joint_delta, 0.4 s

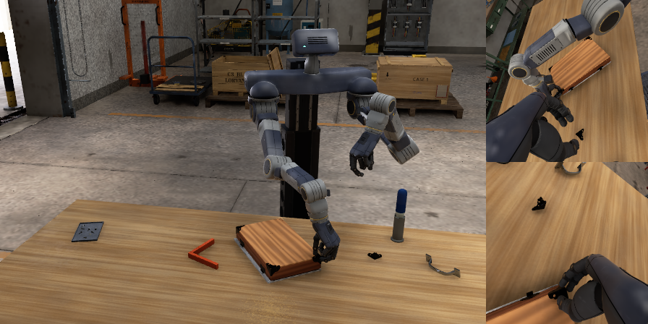R joints -3 63 -14 30 23 -83 -45, 638 -121 61, -23 -31 -92, 53 75 -39, 13, tips 15 34 124, 24 62 125, 6 62 125, -10 42 59, -22 41 54. L joints 11 74 -38 80 63 -115 -23, 499 72 300, -6 29 -95, -29 91 30, 29, tips 15 -25 124, 24 -68 126, 7 -69 125, -10 -40 66, -21 -39 60. Torso joints 557. Base. Camera 2039 -572 946, -93 13 -35, 14 99 -1

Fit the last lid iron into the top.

R503508501525500469508516t500490501i500506500m500506501r500499504l501499504 L500500500501500500500499t500500500m500500500l500500500 B500500500
